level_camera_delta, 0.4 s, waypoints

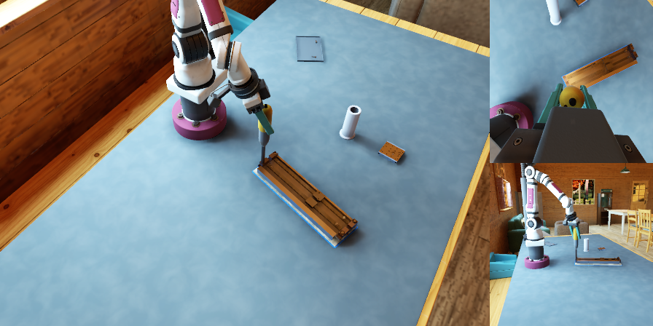R 58 756 702, 38 92 7, 17 0 -98, 34. Camera 946, 0 80 61, 100 0 0

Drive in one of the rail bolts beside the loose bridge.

R504485497500500500491
